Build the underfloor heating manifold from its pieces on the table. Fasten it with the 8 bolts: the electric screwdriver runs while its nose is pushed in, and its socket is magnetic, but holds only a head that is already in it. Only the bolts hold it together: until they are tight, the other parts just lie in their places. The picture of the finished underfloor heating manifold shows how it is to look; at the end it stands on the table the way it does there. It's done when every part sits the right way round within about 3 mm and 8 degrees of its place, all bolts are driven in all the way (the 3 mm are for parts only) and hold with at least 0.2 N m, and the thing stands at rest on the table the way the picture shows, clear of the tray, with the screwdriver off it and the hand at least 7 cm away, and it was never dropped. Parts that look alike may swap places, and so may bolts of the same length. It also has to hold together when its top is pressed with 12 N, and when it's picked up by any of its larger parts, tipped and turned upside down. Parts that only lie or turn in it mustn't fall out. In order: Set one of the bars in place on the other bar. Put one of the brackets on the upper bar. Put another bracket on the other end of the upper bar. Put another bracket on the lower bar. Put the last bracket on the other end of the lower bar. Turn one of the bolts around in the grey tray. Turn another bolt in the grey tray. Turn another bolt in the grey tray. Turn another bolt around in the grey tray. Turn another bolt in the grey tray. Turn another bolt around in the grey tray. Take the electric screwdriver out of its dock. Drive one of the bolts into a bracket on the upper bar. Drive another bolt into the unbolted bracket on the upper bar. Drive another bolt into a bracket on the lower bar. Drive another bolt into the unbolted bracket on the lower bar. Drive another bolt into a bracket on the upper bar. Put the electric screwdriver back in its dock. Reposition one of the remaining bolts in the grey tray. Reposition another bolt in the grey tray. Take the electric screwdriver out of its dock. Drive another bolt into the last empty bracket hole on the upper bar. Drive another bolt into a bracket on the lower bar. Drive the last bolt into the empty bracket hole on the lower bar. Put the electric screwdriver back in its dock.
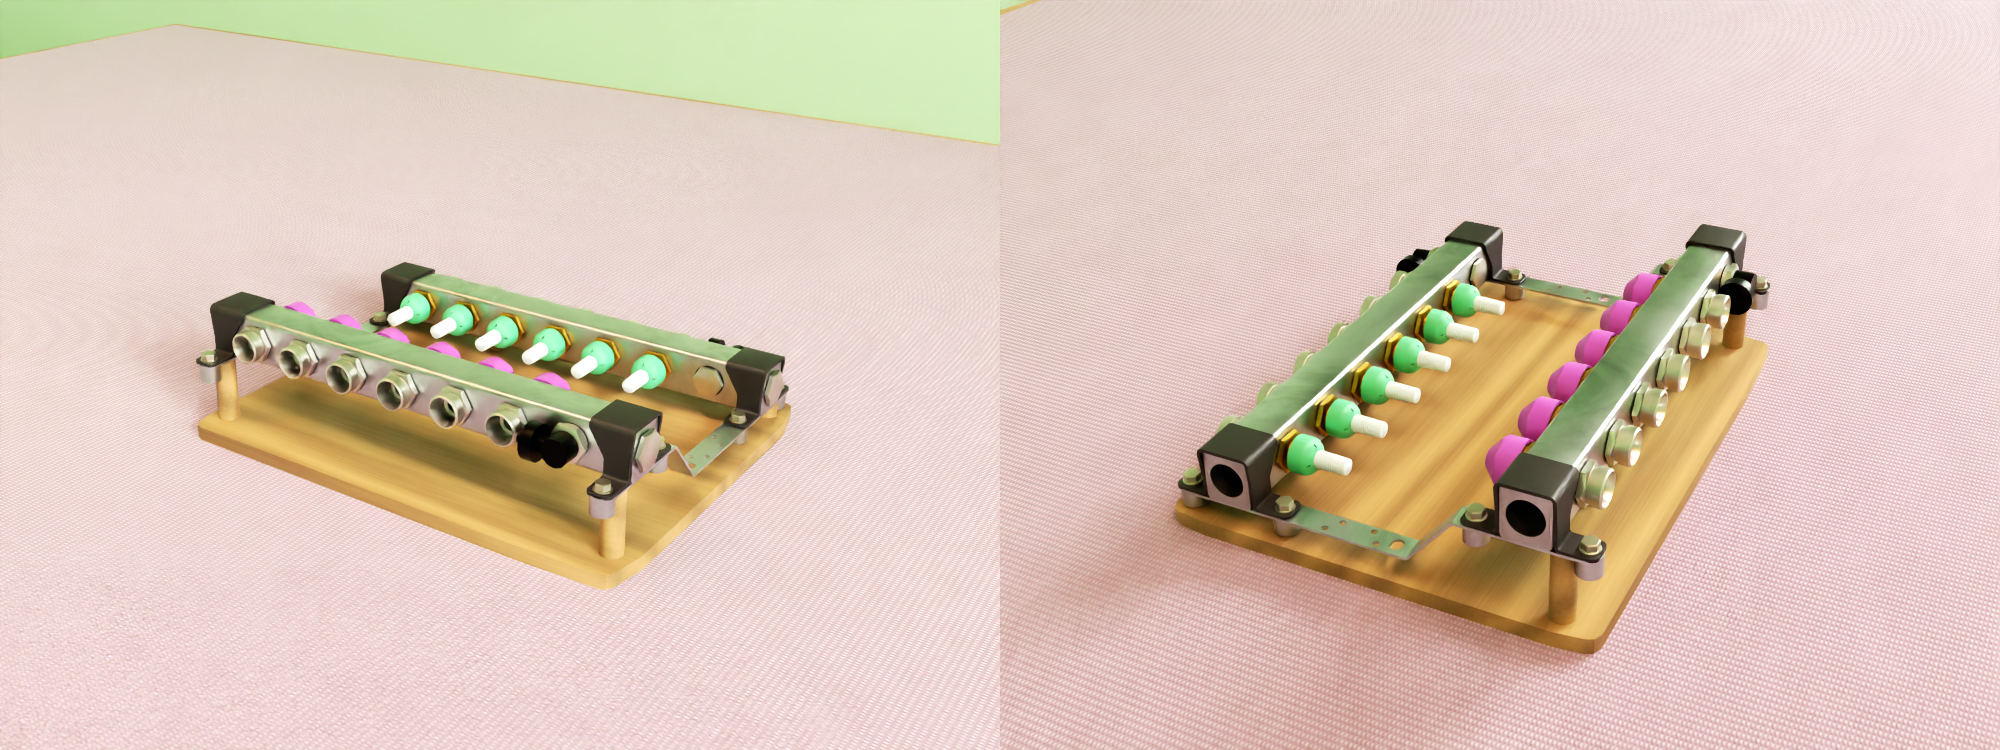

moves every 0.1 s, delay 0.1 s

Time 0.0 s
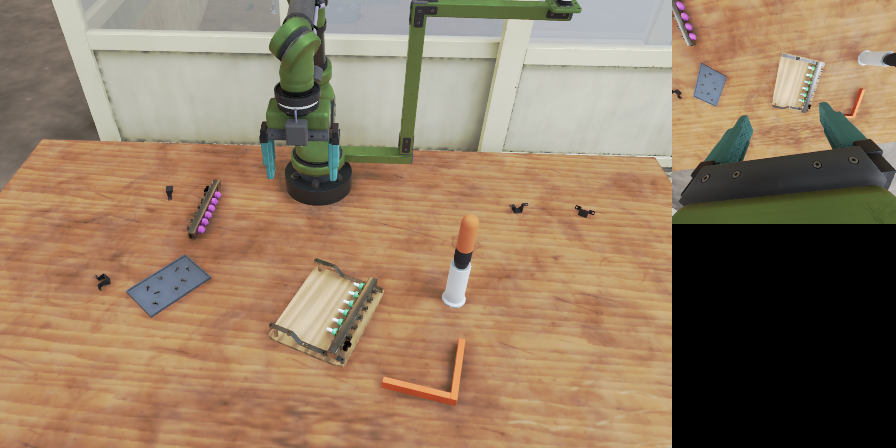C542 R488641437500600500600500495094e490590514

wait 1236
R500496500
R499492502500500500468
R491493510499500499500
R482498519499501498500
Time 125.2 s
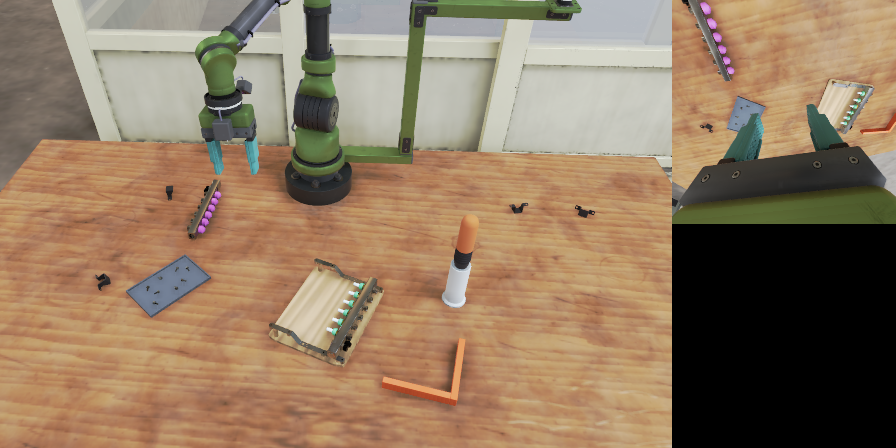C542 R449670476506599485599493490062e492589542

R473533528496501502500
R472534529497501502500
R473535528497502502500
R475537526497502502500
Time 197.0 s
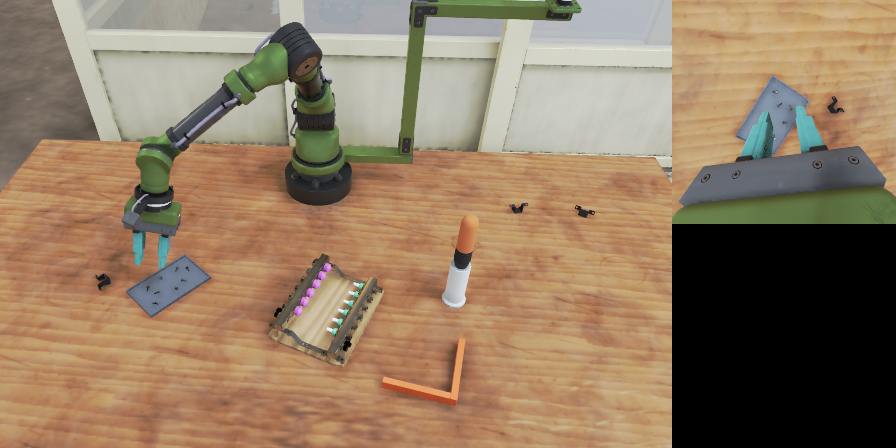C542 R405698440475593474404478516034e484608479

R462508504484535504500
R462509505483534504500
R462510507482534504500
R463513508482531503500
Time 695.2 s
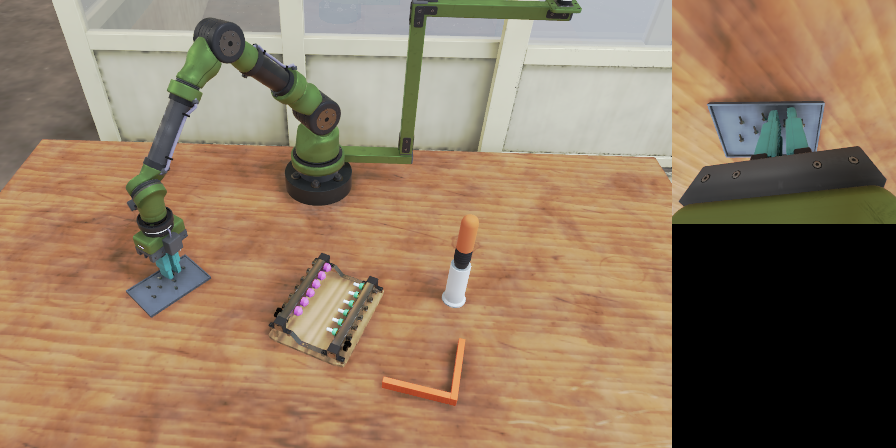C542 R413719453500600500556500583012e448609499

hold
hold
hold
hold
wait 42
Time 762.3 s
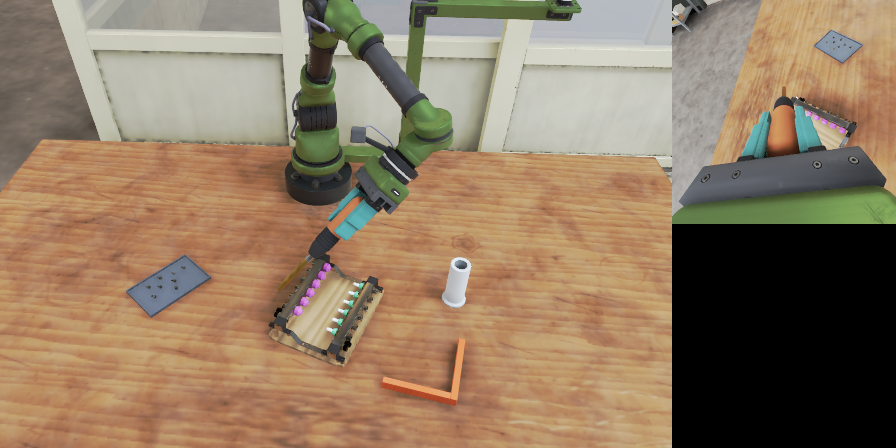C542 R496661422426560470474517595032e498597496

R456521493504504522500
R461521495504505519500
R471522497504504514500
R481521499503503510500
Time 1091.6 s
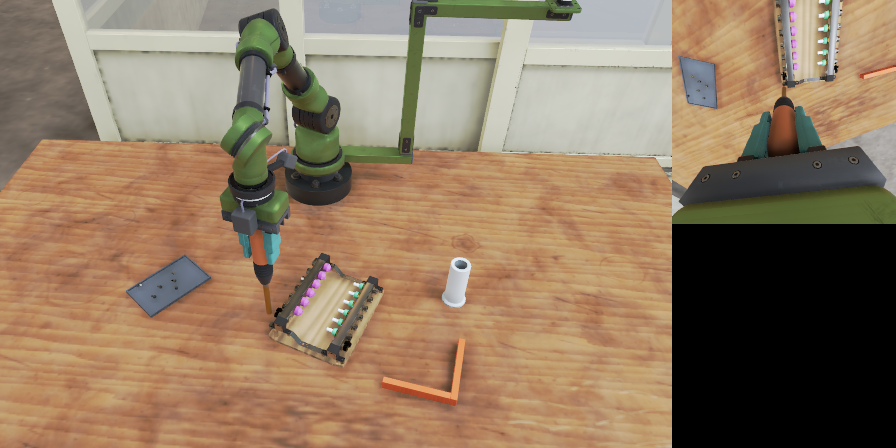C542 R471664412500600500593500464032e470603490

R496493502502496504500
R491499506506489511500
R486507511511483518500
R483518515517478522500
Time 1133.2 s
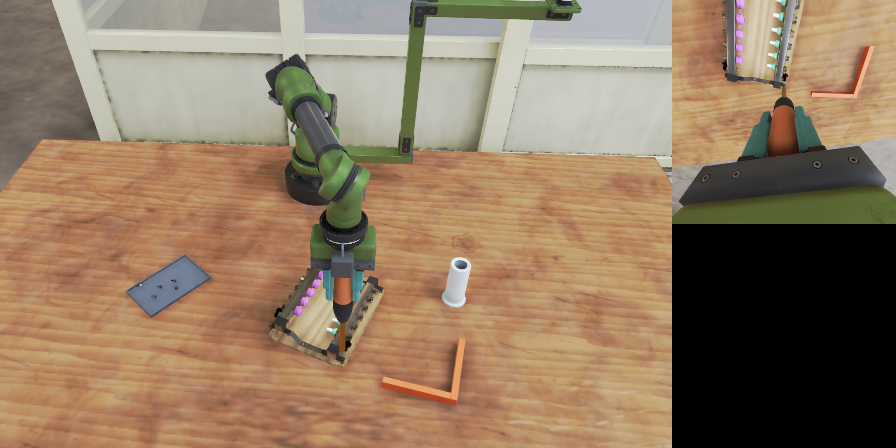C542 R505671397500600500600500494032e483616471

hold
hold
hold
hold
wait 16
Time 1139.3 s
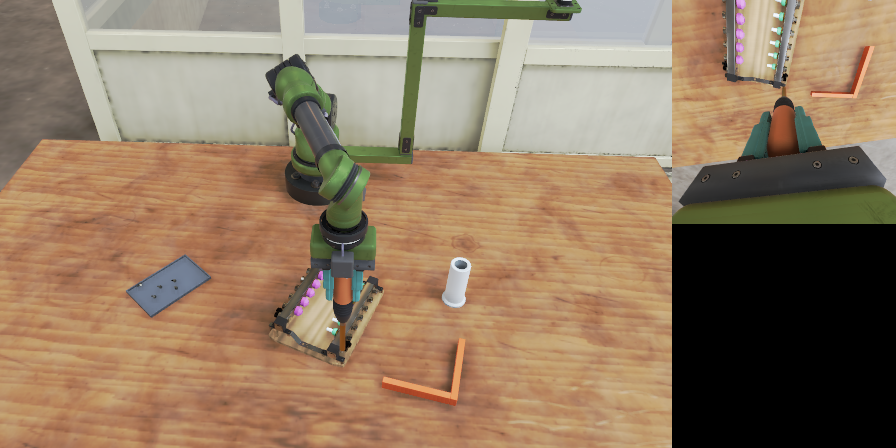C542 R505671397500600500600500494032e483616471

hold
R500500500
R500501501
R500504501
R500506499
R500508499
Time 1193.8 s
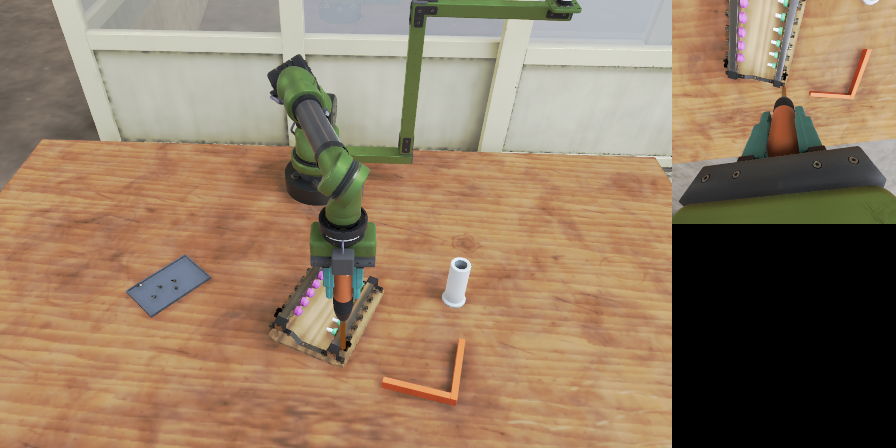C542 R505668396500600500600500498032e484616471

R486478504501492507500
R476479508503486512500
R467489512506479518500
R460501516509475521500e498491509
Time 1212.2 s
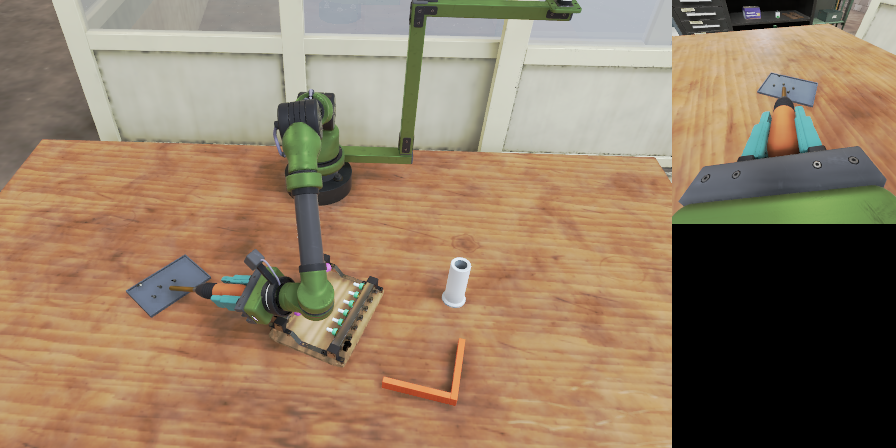C542 R445701424419541542536479591032e486630461

R488506506
R489506506
R491504504
hold
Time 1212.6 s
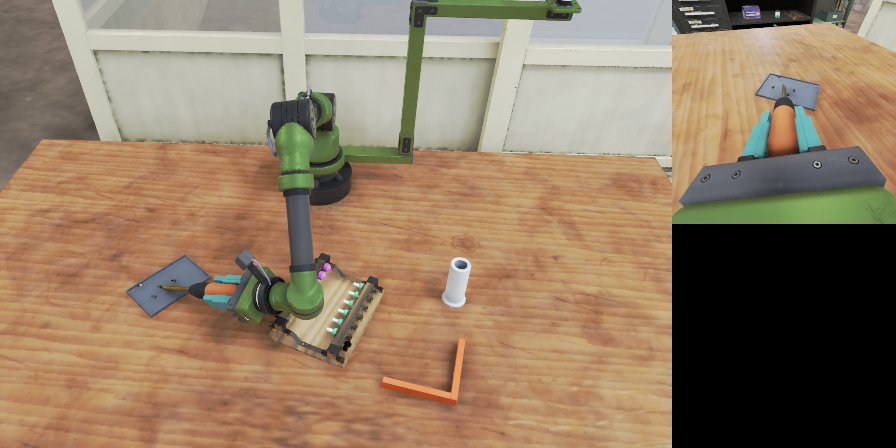C542 R441703426418540542536479591032e483630462

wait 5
R500500500
R499500500
R496500501
R492500503
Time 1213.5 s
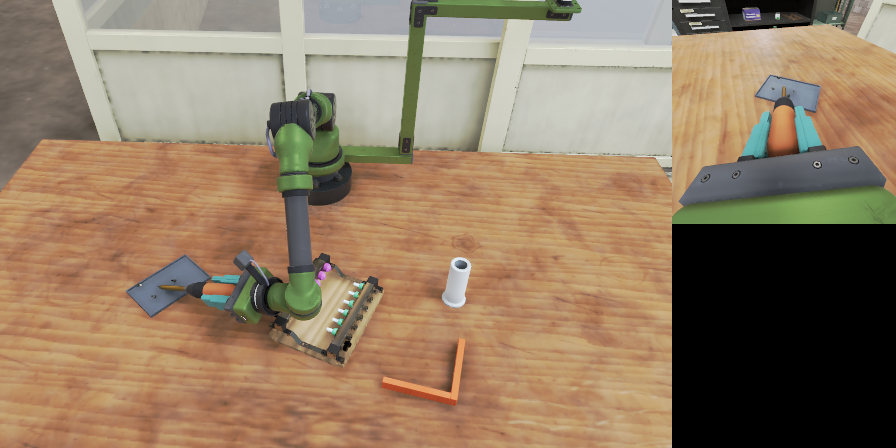C542 R440703426418540542536479591032e483630462

R489500504
R487500505e487496504
R486500505
R487500505
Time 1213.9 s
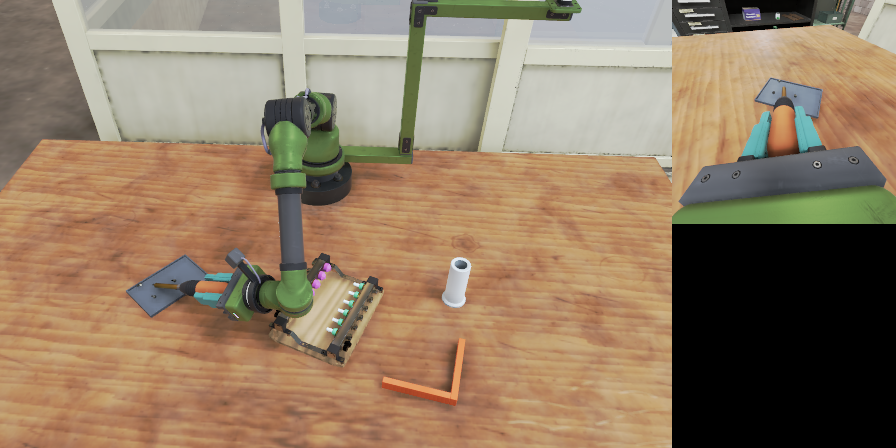C542 R435703428418540542536479591032e479629463

R491500504
R495500503
R497500501
R498499501
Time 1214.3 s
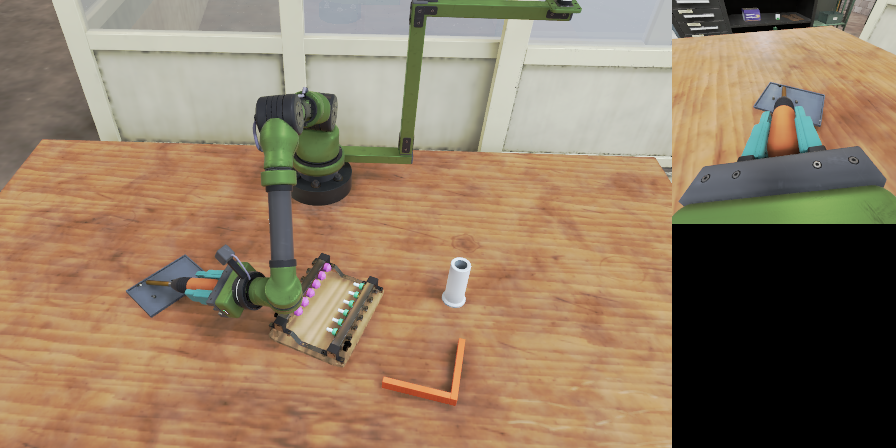C542 R432703430418540542536479591032e477628463

R498499501
hold
R499500501
hold
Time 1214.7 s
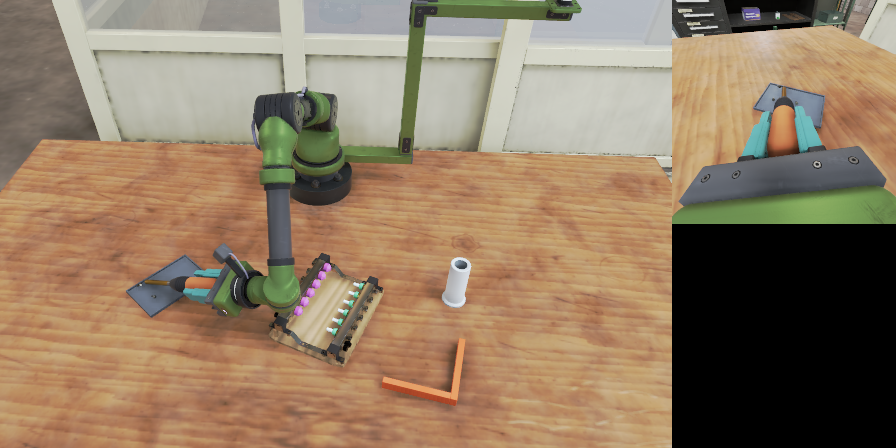C542 R432703430419540542536479591032e477628464

hold
R500499500
R503497499
R507495496
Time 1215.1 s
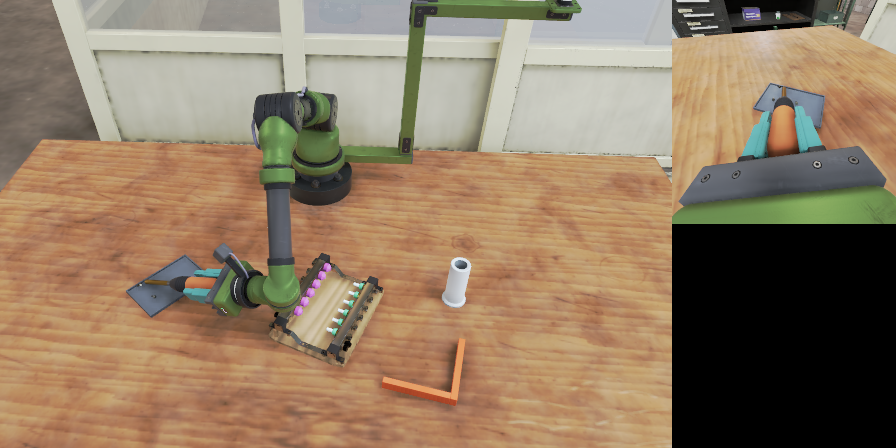C542 R432703430419541542536479591032e477628464

R513492493
R514492493
R511494495
R507497497
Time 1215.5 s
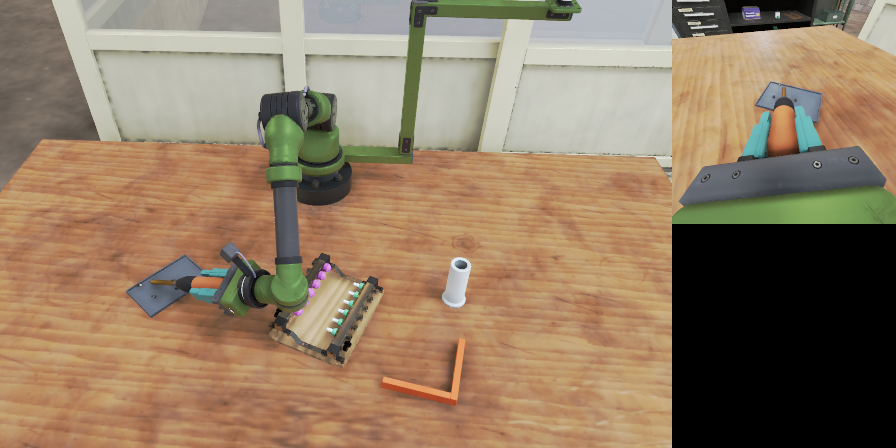C542 R437700428419541542536479591032e480627463

hold
hold
hold
hold
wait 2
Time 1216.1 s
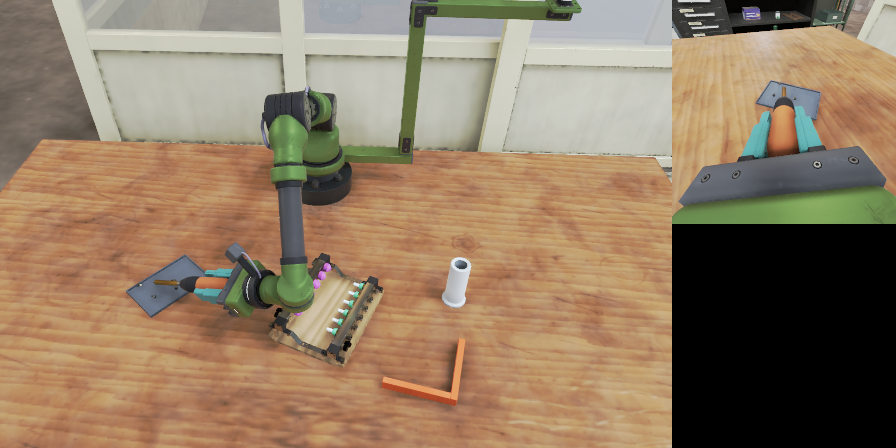C542 R438700427419541542536479591032e481627463

hold
hold
hold
hold
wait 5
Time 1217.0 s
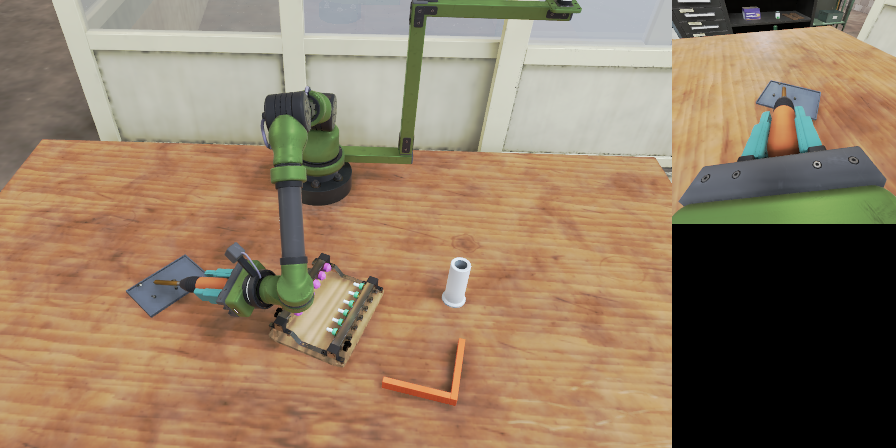C542 R438700427419541542536479591032e481627463

hold
hold
hold
hold
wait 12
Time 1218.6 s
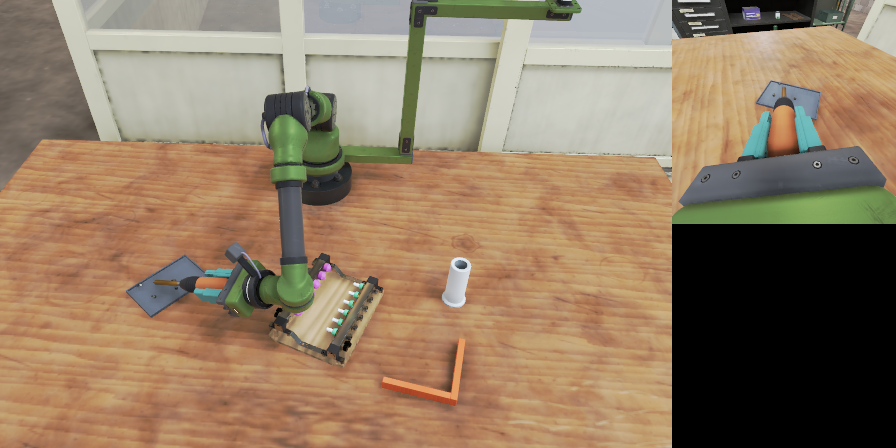C542 R438700427419541542536479591032e481627463

hold
hold
hold
hold
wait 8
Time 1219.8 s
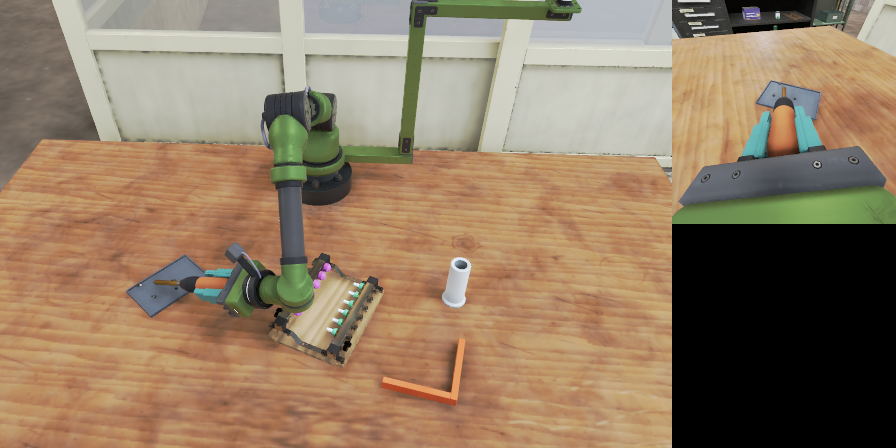C542 R438700427419541542536479591032e481627463

hold
hold
hold
hold
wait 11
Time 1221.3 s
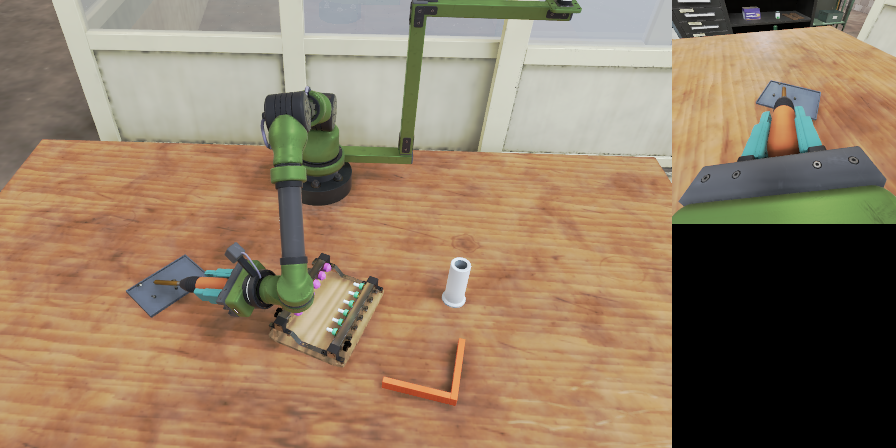C542 R438700427419541542536479591032e481627463

hold
hold
hold
hold
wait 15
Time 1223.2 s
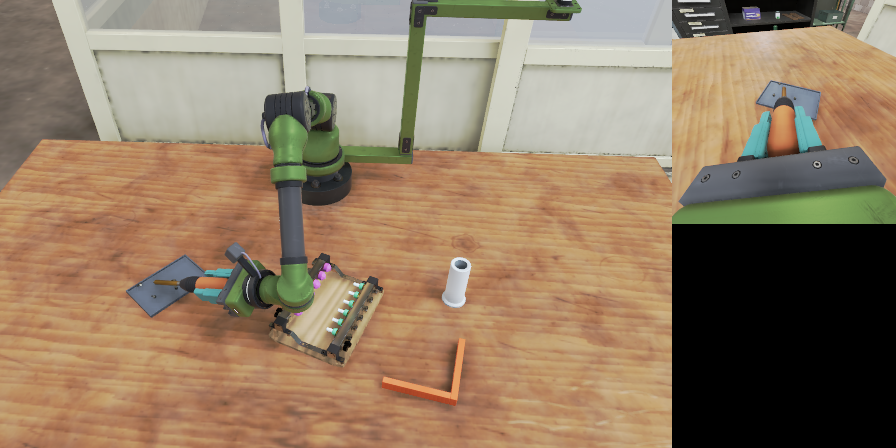C542 R438700427419541542536479591032e481627463

hold
hold
hold
hold
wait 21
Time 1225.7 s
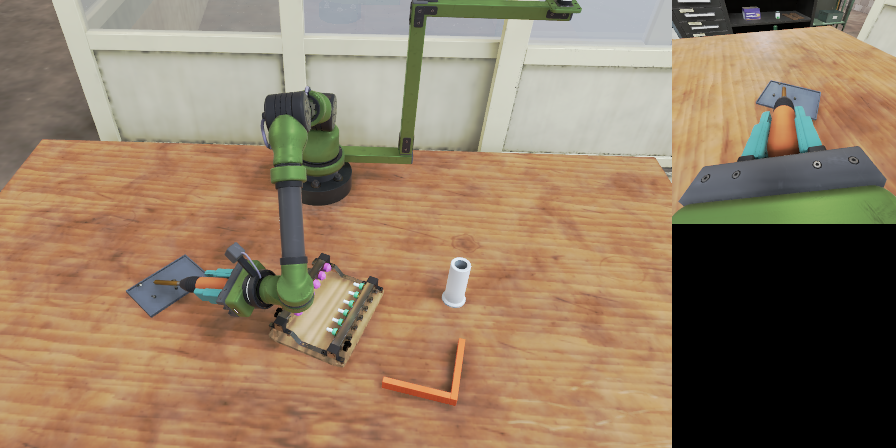C542 R438700427419541542536479591032e481627463

hold
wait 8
R500498500
R500493500
R501485500499500500500
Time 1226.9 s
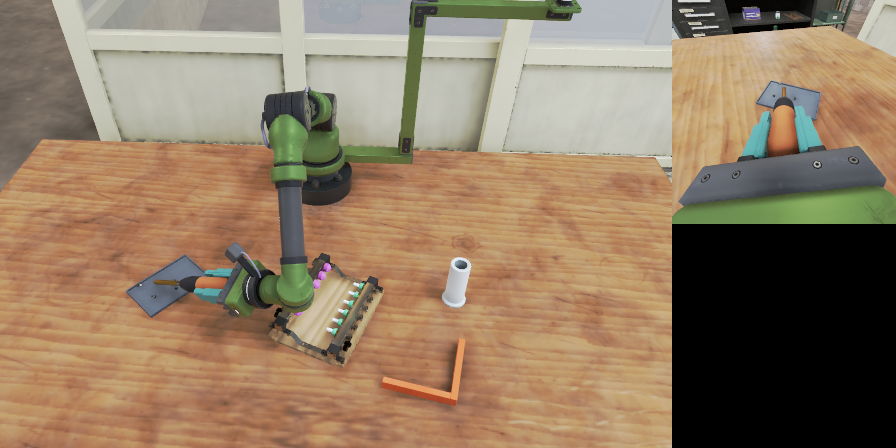C542 R438699427419541542536479591032e481627464

R506474501495499499500
R514466502491499498500
R524463504486500495500
R532463506482501493500e499462535
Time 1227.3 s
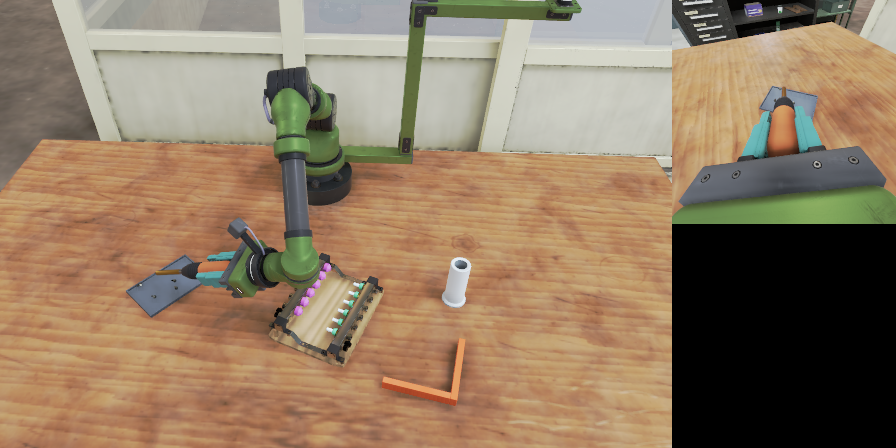C542 R444686428420549535535490593032e482615472

R537464507479502491500
R540468507478503489500
R544473507479504487500
R547478509480505486500
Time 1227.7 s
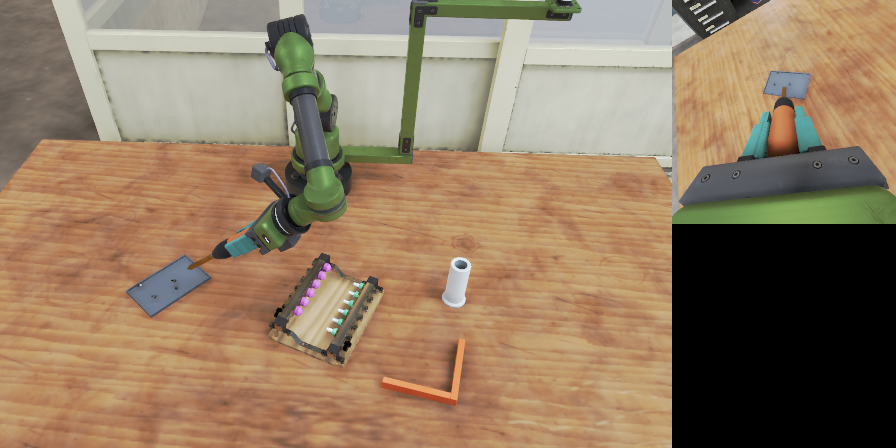C542 R461672431432571518539514591032e483600489

R549479510481506484500
R549479511482508482500
R550481511485510480500
R553485511487511479500
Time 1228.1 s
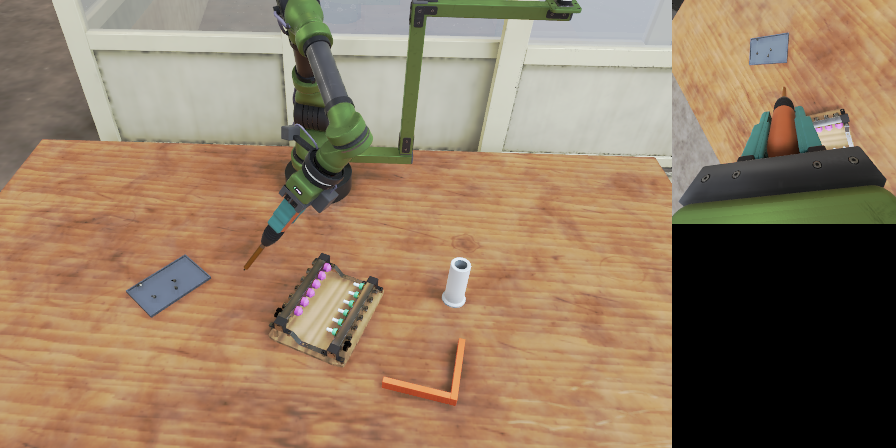C542 R482664436454589504554524580032e486593505

R555489511490512478500
R556494511493512478500
R553502511497512479500
R548510511499511481500
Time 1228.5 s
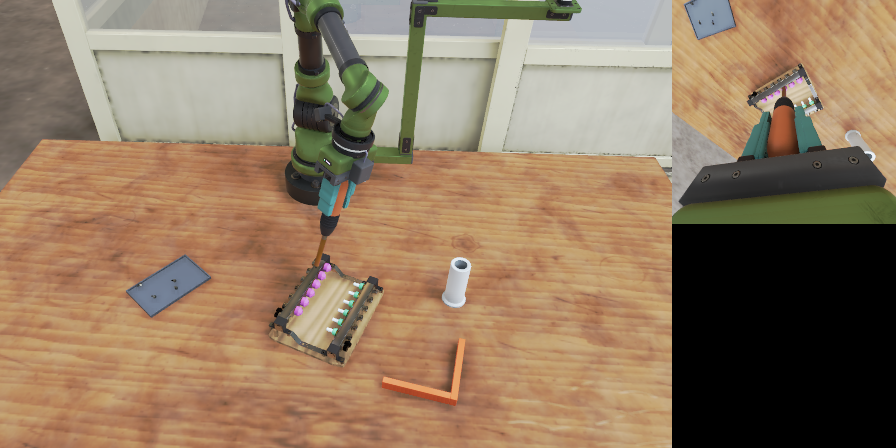C542 R506662440485599498574512567032e489590513

R534517509501508486500
R519520507501505492500
R508517504501502496500
R502511501
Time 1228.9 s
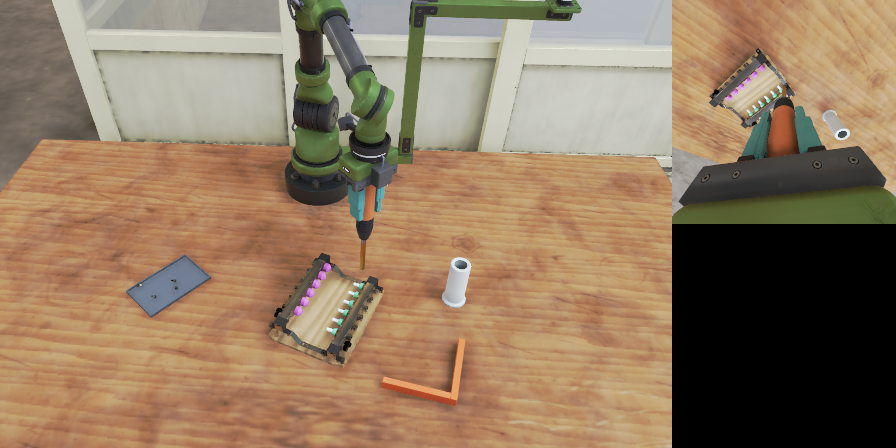C542 R516669444500600500580501560032e489590513

R499505500
hold
R500499500
hold
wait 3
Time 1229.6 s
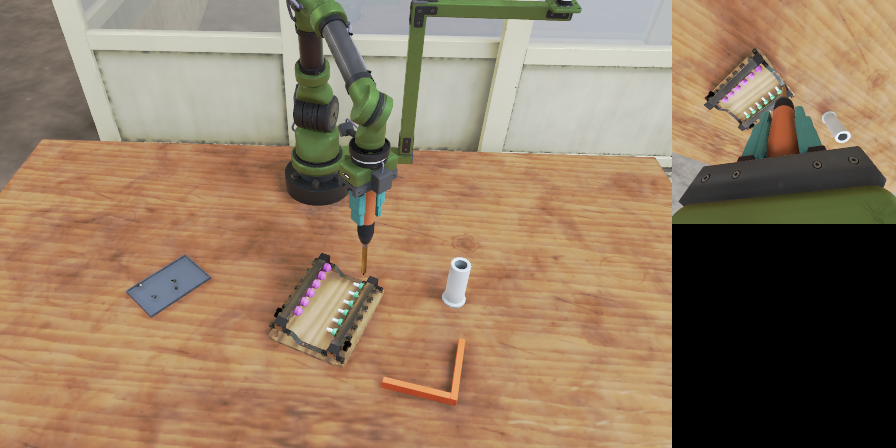C542 R516671444500600500580500560032e489590513

hold
hold
hold
hold
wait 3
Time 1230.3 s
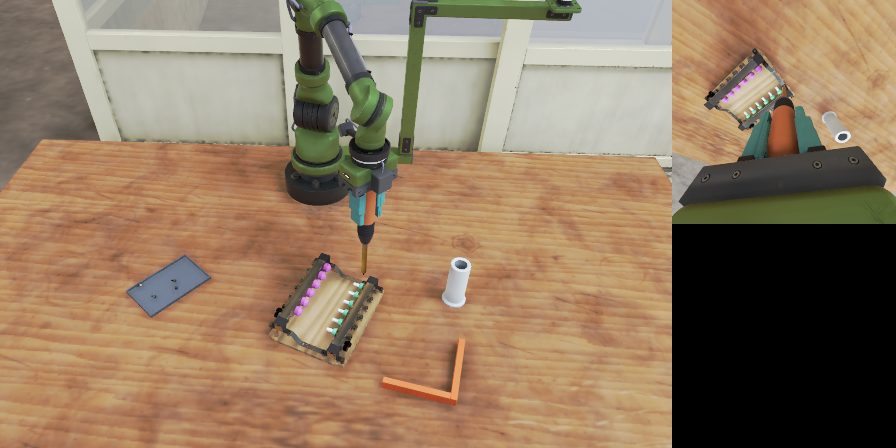C542 R516671444500600500580500560032e489590513

hold
hold
hold
hold
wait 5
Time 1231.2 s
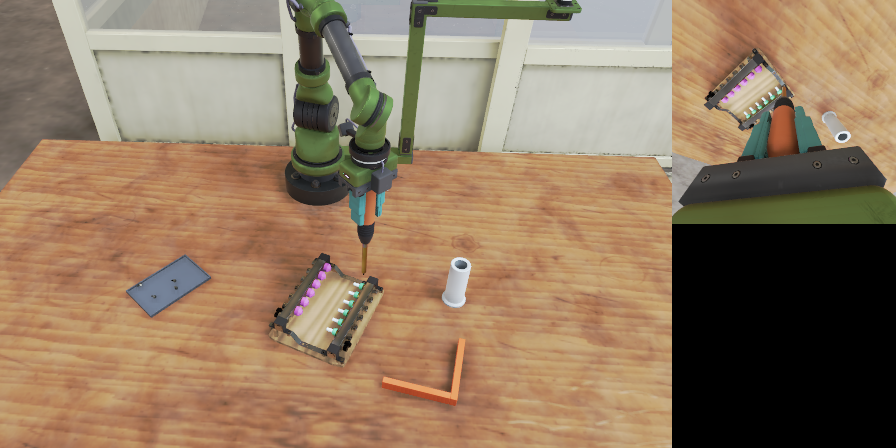C542 R516671444500600500580500560032e489590513

hold
hold
hold
hold
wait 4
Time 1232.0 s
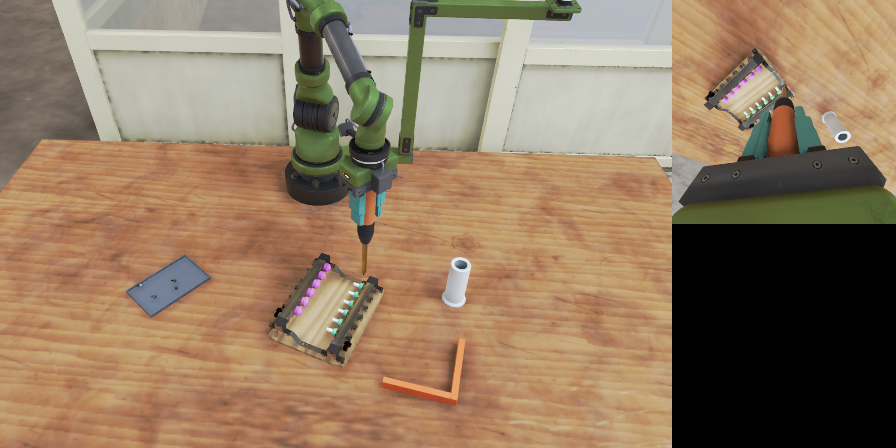C542 R516671444500600500580500560032e489590513

hold
hold
hold
hold
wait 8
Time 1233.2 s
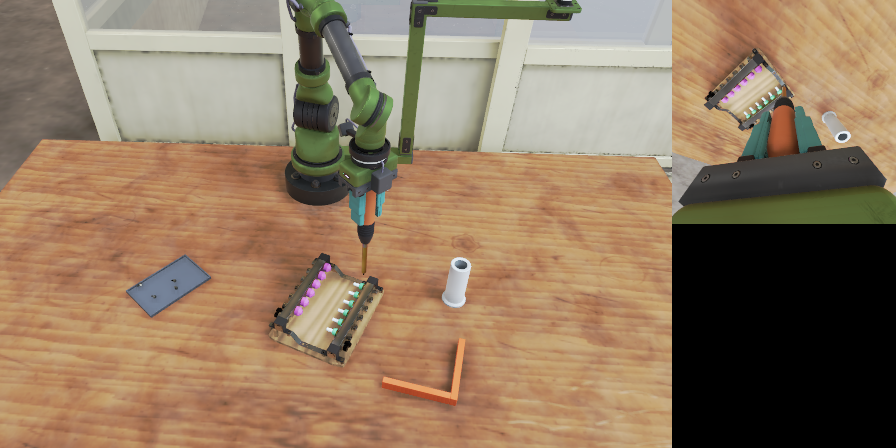C542 R516671444500600500580500560032e489590513

hold
hold
hold
hold
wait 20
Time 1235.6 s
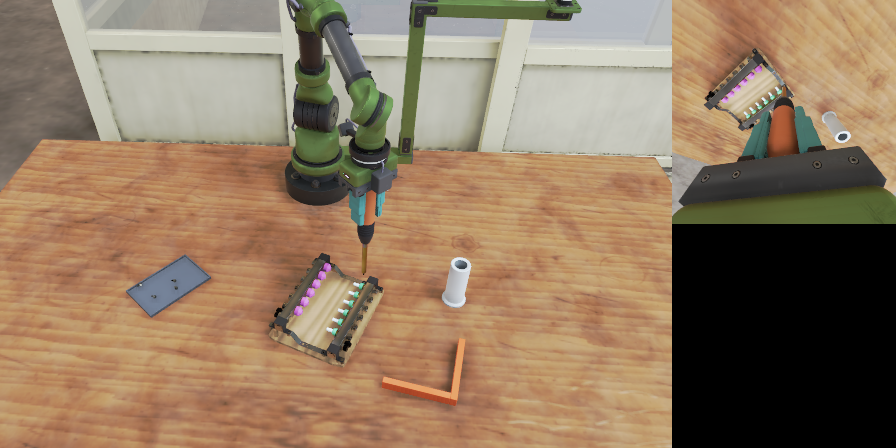C542 R516671444500600500580500560032e489590513

hold
hold
hold
hold
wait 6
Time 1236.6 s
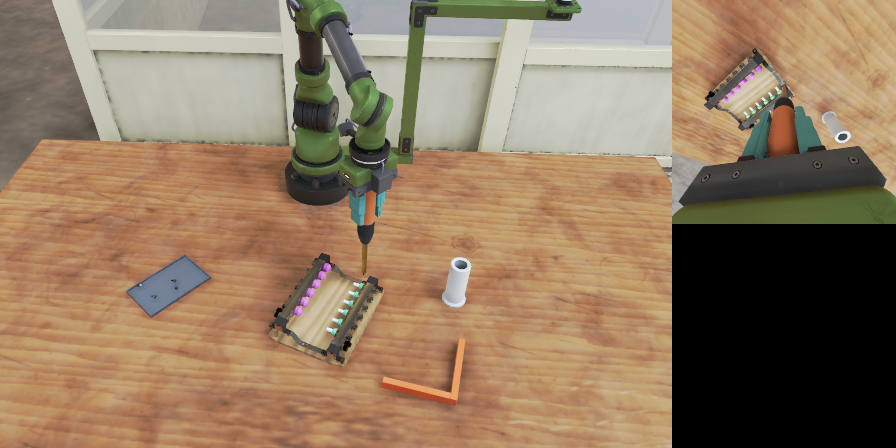C542 R516671444500600500580500560032e489590513

hold
hold
hold
hold
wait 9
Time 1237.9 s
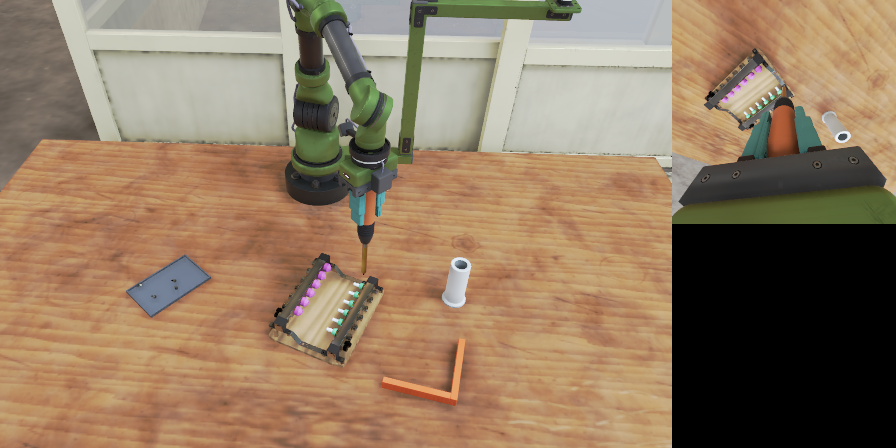C542 R516671444500600500580500560032e489590513

hold
hold
hold
hold
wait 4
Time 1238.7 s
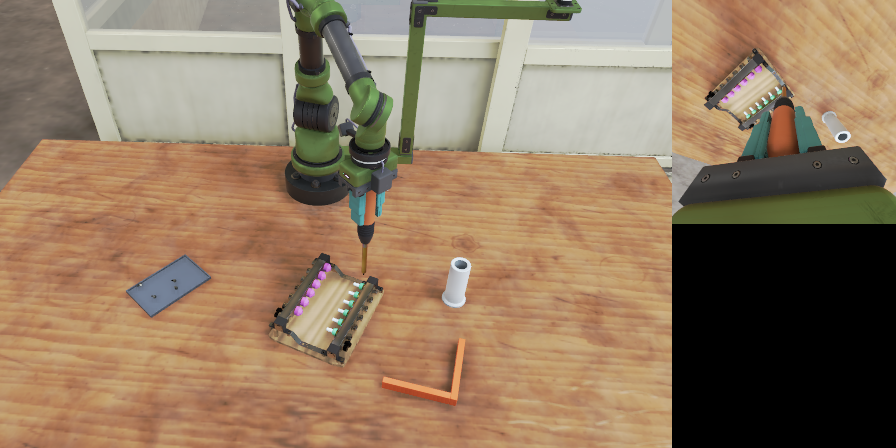C542 R516671444500600500580500560032e489590513

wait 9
R500500500
R500501499
R500503499
R500506499
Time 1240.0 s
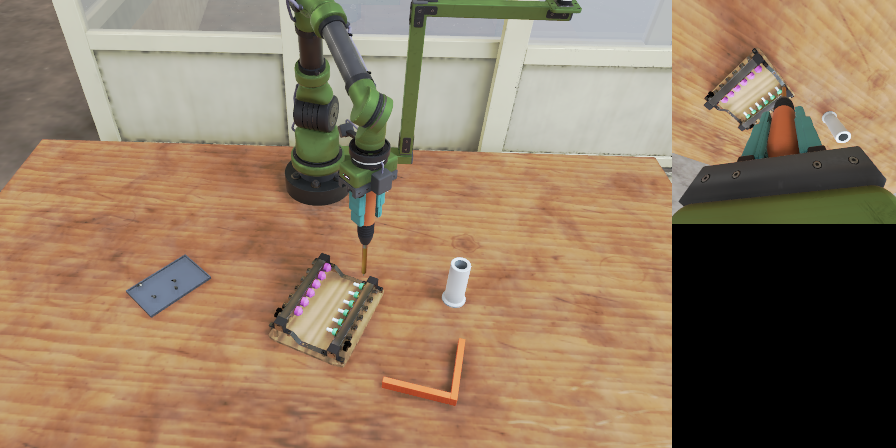C542 R516672443500600500580500560032e489590512

R501508499
R501507500
R500506500
R500504500
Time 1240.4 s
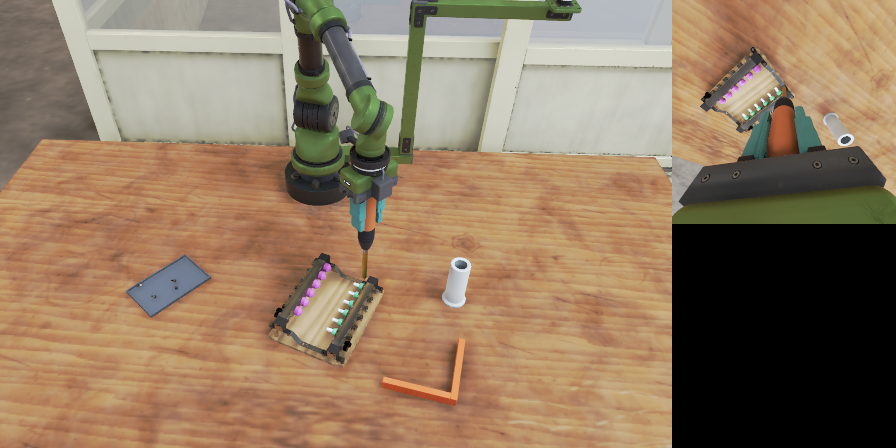C542 R516675443500600500580500560032e488591511

R500503500
hold
R500500500
R500500500
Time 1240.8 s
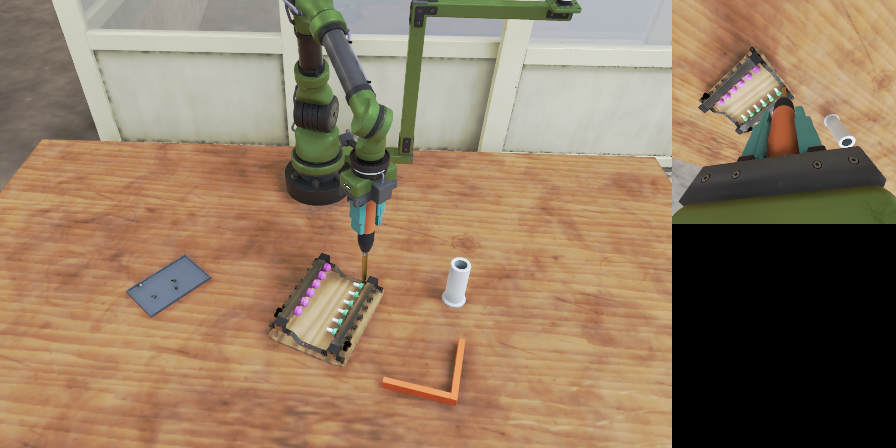C542 R516676443500600500580500560032e488591510

hold
hold
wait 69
R500501499
R500503499
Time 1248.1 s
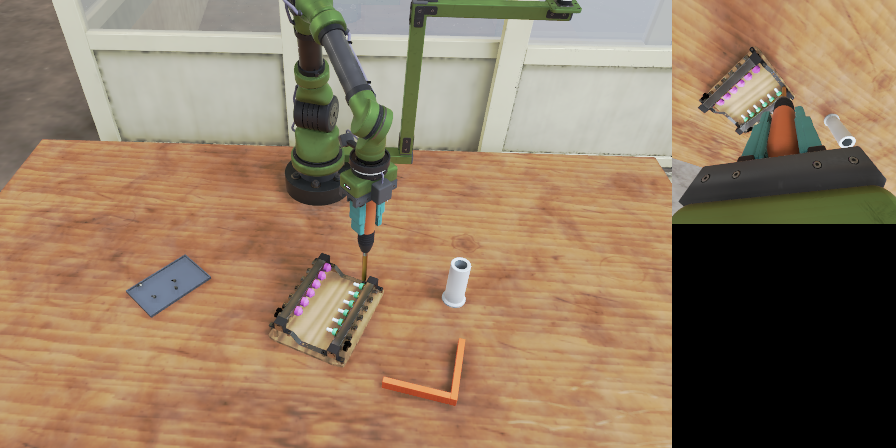C542 R516677443500600500580500560032e488591510

hold
hold
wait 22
R500499501
R500500501
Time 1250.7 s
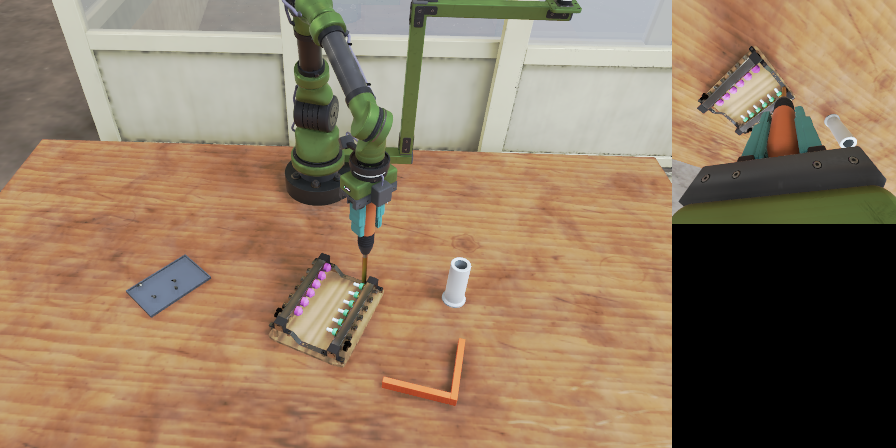C542 R516677443500600500580500560032e488591510

R500501501
hold
hold
hold
hold
